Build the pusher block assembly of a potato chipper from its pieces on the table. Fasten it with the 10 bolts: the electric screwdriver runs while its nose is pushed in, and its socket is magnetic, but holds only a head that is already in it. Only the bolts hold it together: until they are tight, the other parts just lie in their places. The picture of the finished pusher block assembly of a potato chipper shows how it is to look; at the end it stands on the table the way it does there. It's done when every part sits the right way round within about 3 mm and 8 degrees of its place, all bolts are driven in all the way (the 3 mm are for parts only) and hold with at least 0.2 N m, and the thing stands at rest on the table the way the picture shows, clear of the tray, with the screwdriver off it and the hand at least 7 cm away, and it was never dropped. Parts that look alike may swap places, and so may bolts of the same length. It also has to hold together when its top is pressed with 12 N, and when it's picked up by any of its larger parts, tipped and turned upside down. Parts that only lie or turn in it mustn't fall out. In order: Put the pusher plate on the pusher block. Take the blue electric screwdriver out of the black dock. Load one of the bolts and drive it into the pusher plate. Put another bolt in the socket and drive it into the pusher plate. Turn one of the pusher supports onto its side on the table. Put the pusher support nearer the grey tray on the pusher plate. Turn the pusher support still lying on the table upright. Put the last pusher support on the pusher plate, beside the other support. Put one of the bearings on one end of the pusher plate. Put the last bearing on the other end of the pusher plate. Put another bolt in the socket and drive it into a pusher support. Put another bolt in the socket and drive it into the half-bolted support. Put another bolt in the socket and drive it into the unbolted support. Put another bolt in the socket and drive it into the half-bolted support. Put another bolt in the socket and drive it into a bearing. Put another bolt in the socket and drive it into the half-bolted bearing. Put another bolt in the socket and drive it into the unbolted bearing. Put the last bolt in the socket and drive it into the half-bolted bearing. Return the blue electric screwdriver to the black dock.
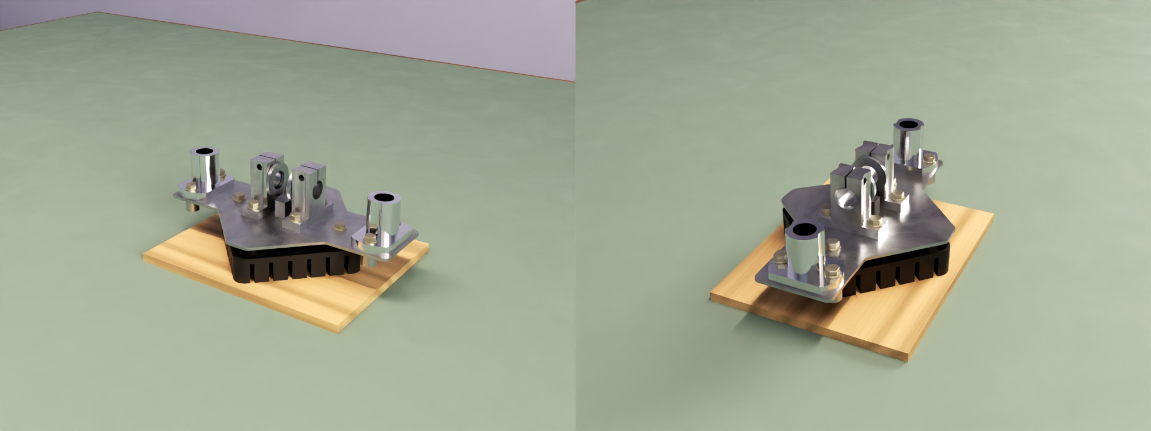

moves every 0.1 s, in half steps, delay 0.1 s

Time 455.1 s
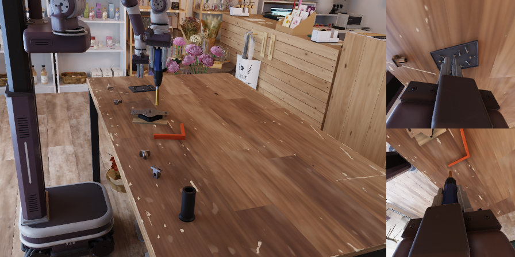C524 R473591599500600499599500484032e430478605 L435655763499600492600501505008e410537746

R500490596 L501508501500498497500
R501490600
R505492596
R510492595 L499498499500500500500
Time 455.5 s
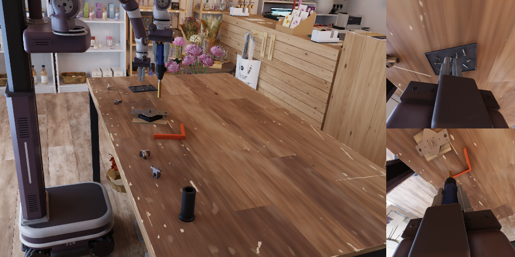C524 R474590620500600499599500484032e430479615 L436657763500600492600500507008e410538746

R511494596
R510494598
R503494596
R501492595
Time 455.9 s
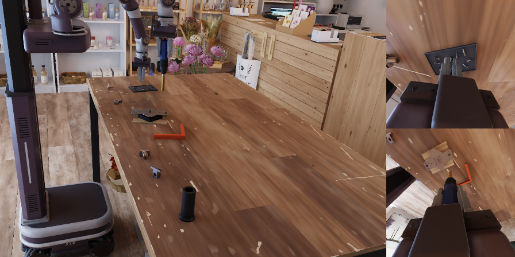C524 R476590640500600499599500484032e431481626 L436657763500600492600500508008e410538746

R501490595
R504488595
R504490595
R503492593
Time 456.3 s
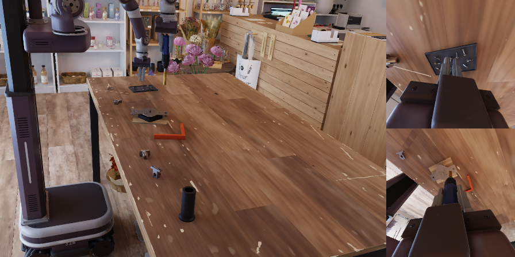C524 R476588660500600499599500484032e432484636 L436657763500600492600500507008e410538746

R501494581
R500494565
R498494547
R499492533
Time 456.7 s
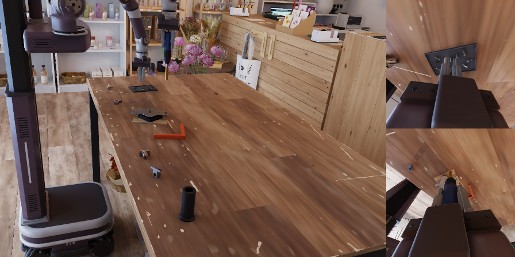C524 R477588676500600500599500484032e432488644 L436657763500600492600500507008e410538746

R499494518
R500494511
R500496506
R500494503
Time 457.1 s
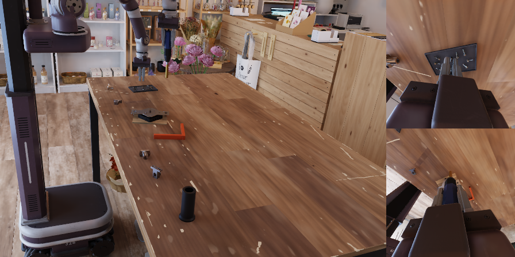C524 R477587681500600500599500484032e432489646 L436657763500600492600500507008e410538746

hold
hold
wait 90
L499498496
L501502493
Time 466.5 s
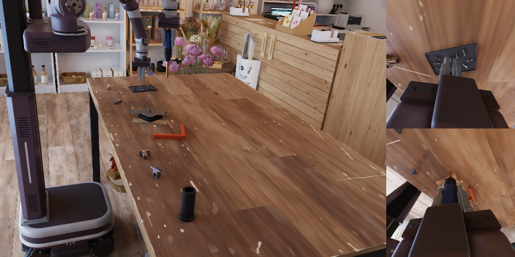C524 R477587681500600500599500484032e432490646 L436657763500600492600500507008e410538746

L503508486500498500500
L503514477
L501518473
L501520473500498500500
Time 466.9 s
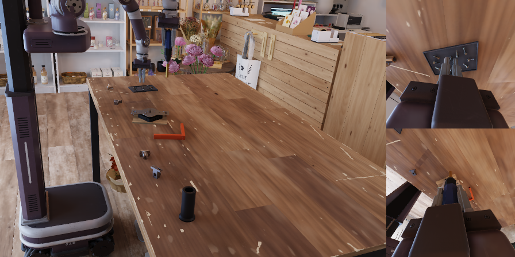C524 R477587681500600500599500484032e432490646 L437660760500600492600501508008e411541744

L501520479
L500518486
L500512494
L499508496
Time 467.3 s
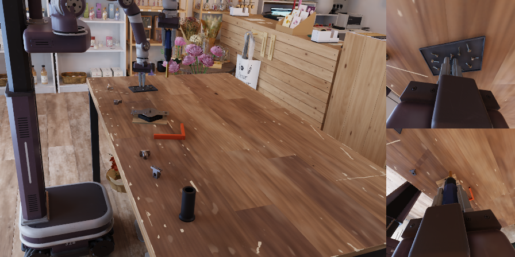C524 R477587681500600500599500484032e432490646 L437664757500600492600501509008e412545743

hold
L499500499
hold
hold
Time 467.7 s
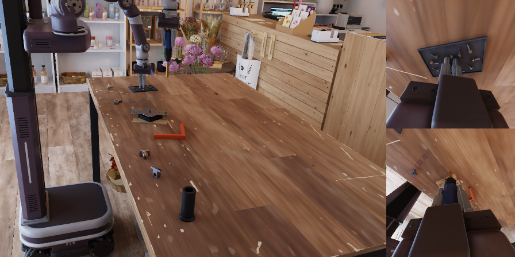C524 R477587681500600500599500484032e432490646 L437665757500600492600501509008e412545743

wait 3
L500500497
hold
L497500497
L497500497
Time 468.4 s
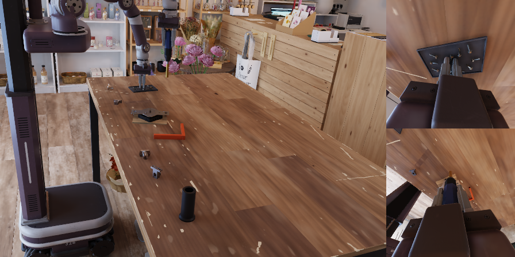C524 R477587681500600500599500484032e432490646 L437666756500600492600501509008e412546743

L499502499
L499504499
L499504499
hold
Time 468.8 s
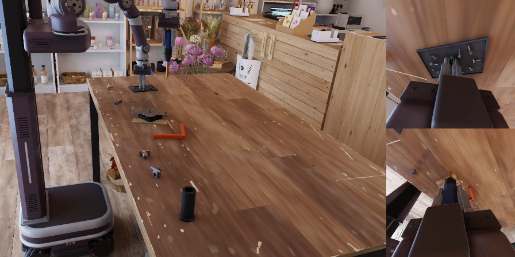C524 R477587681500600500599500484032e432489646 L437667756500600492600501509008e412547743

L499498499
hold
hold
hold
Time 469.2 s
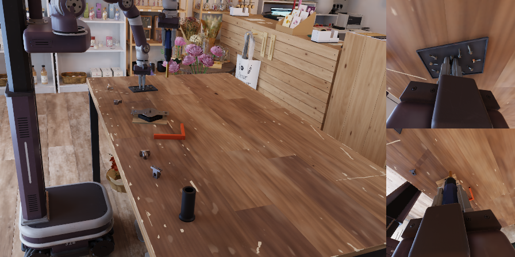C524 R477587681500600500599500484032e432490646 L437667756500600492600501509008e412547743

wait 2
L499498499500500500503
L499498499500500500503
L499498499501500499496
hold
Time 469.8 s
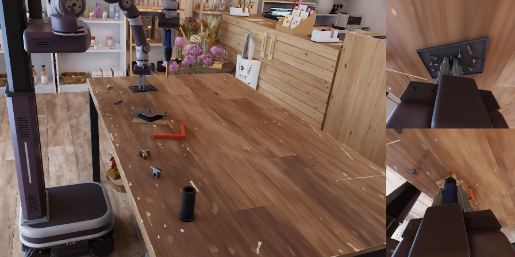C524 R477587681500600500599500484032e432490646 L437667757500600492600500509004e412547743

L499498496500500500500
hold
L499498499500500500495
hold
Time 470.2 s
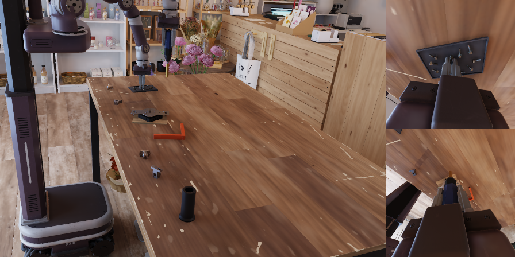C524 R477587681500600500599500484032e432490646 L437667756500600492600500509003e412546742

hold
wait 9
L499492499
L499482501
L499474501
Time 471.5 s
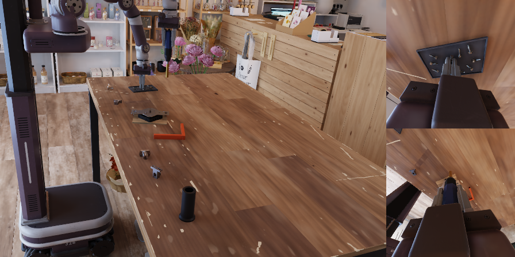C524 R477587681500600500599500484032e432490646 L437665757501600492600500509003e412545743

L500468500506500500500
L500466500508500500500
L500466500510500501500
L501466501516500493500
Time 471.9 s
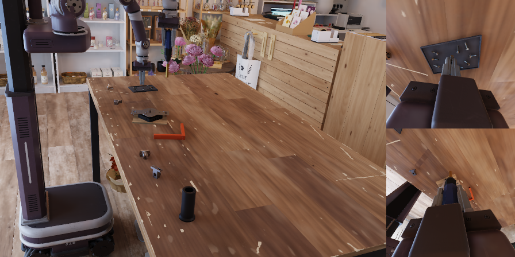C524 R477587681500600500599500484032e432490646 L438659757501600498600500509003e413538741

L507468501524500473500
L508468503530500459500
L508468506531500455500
L510472499527504462500
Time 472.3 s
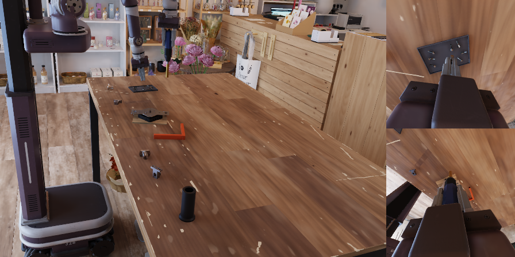C524 R477587681500600500599500484032e432490646 L439652759525595517596474507003e411530739

L514478483520514475500
L523482458520528483500
L534484429525544483500
L540486407531556477500
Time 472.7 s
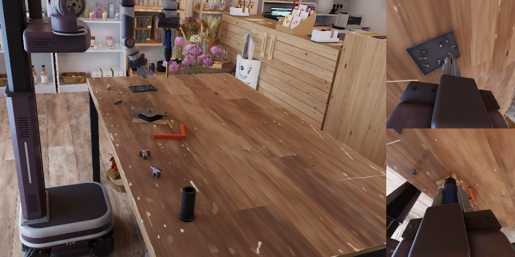C524 R477587681500600500599500484032e432490646 L444649751544586525590460483003e413530732

L544486397535562473500
L547486394537562472500
L553484394538562470500
L555484391538560468500
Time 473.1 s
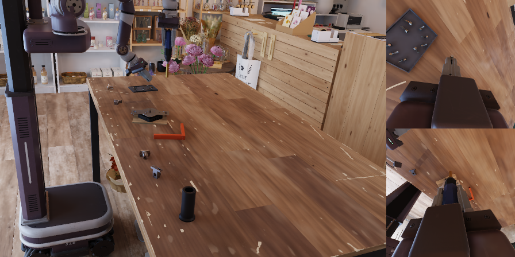C524 R477587681500600500599500484032e432490646 L455646730569569521563456436003e417537718

L553482388541558465500
L547482388541556465500
L545484390541554462500
L543486393541550459500
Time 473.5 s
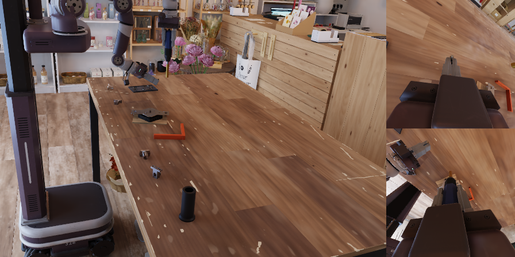C524 R477587681500600500599500484032e432490646 L466642706589544506521470407003e418548703

L543484393543546458500
L540484395538538462500
L534484407528528469500
L524486425518518479500
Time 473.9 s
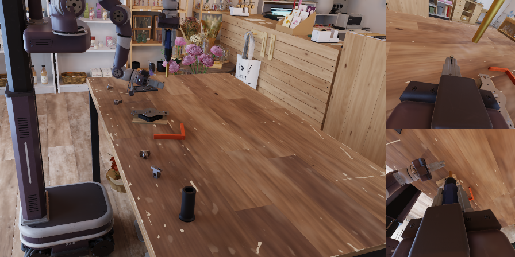C524 R477587681500600500599500484032e432490646 L475639685597520489489495401003e417559692

L517488449
L509492472
L506494489500502500500
hold
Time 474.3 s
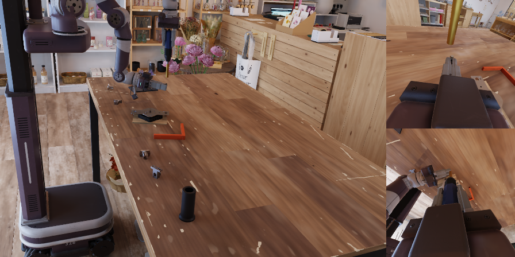C524 R477587681500600500599500484032e432490646 L477638678598516486485500401003e417560687

hold
L497498500
hold
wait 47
R497500497
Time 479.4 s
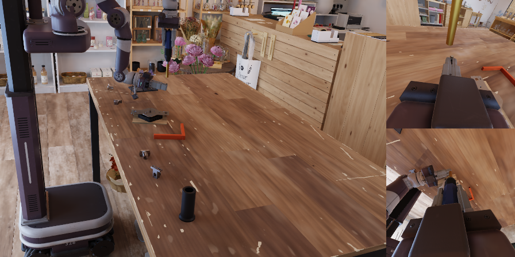C524 R477587681500600500599500484032e432490646 L478638678598516485485500401003e417560687

R496506493
R496514490
R496520487
R496520487
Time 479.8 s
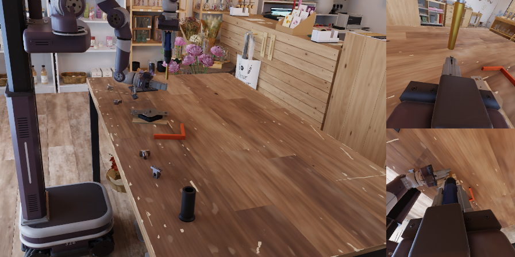C524 R477591679500600500599500484032e433491645 L478638678598516485485500401003e417560687

R496514493
R497508497
R497504500
R499502501
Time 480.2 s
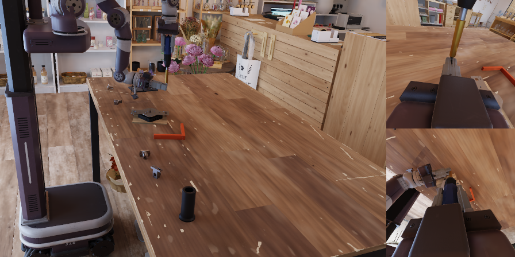C524 R477594678500600500599500484032e434492646 L478638678598516485485500401003e417560687

hold
R496498501
hold
hold
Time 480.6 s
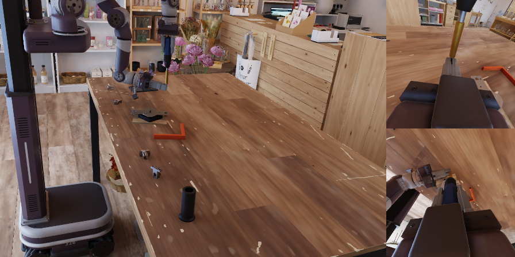C524 R477594678501600500599499484032e434492646 L478638678598516485485500401003e417560687

hold
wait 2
R499502501
R499508501
R499508501
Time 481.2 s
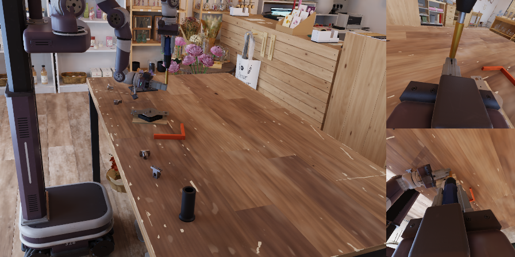C524 R477595678500600499599500484032e434493646 L477638678597517485485500401003e417560687

R497506500
R497504500
hold
R497498500
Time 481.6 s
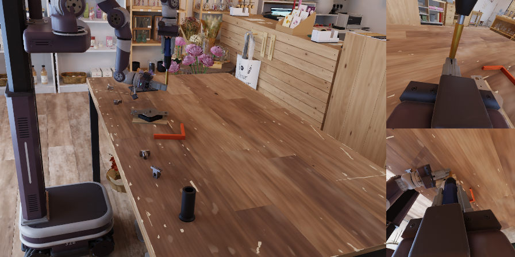C524 R477596678500600499599500484032e434493647 L477638678597517485485500401003e417560687

R496494499
R494494500
hold
L497496500
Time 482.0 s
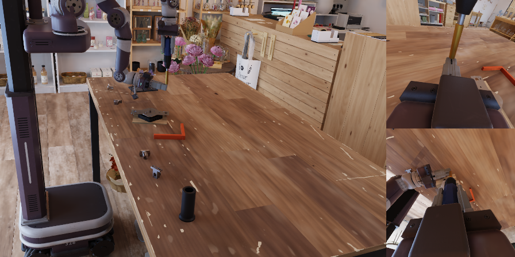C524 R477595678501600499599499484032e434493646 L478638678598516485485500401002e417560687

R497498500
hold
L499498499501500499522
hold
hold
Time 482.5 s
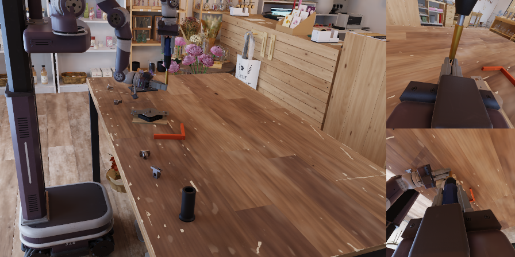C524 R477595678500600500599500484032e434493646 L478638678598516485485500401024e417560687

hold
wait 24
L497498500
R499494499 L493498501
R499492499 L486500500500500500483
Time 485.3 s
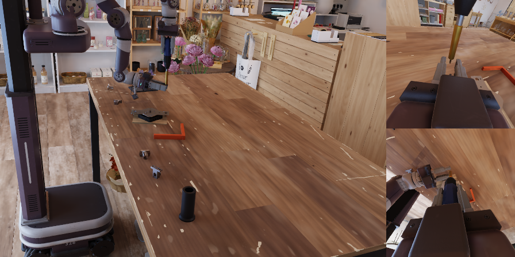C524 R477595678500600500599500484032e434493646 L477638678598516485485500401024e417560687

R499488499 L475504491501504504500
R499484499 L463510480501510510500
R499484499 L451520456506518520500
R496488499 L444530435510526527500
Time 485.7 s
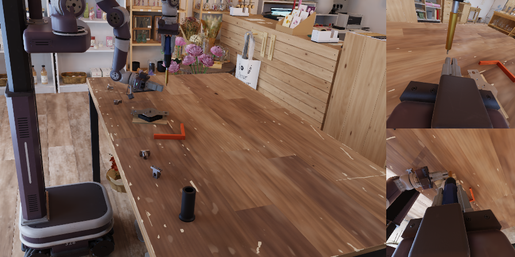C524 R477593678500600500599500484032e434492646 L470640673595524479478501402004e416558685

R496490499 L444536424511532531500
L449536424510532530500
R494498494 L466534441507526524500
R484502484 L485532462504518516500
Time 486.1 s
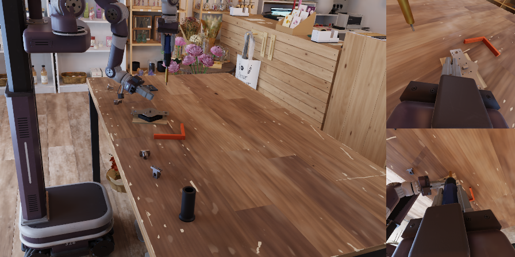C524 R476593678500600500599500484032e433491645 L461648659582544463458501409004e416554679

R472510469 L500530480503508508500
R459520453 L507528490
R445526439 L506524494
R435530429 L504518496
